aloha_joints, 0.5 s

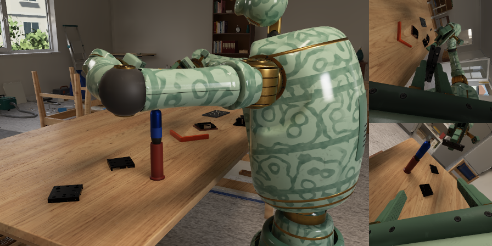R joints 89 60 -69 113 -59 57 -126, 487 -102 256, 0 93 -36, 57 30 77, 102. L joints 107 64 -88 111 -37 55 -23, 489 118 296, -1 -96 -27, -49 -23 84, 18. Torso joints 207. Base. Camera -101 1003 427, 44 -86 -25, -89 -46 0
[1.868, 1.112, -1.537, 1.930, -0.646, 0.960, -0.406, 0.16, 1.551, 1.051, -1.207, 1.975, -1.028, 0.991, -2.194, 0.92, 0.207, 0.000, 0.000, 0.000]

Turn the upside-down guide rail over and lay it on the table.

[1.607, 0.930, -1.359, 1.845, -0.409, 0.784, -0.870, 0.00, 1.418, 0.879, -1.096, 1.869, -0.698, 0.789, -2.204, 0.92, 0.205, 0.000, 0.000, 0.000]
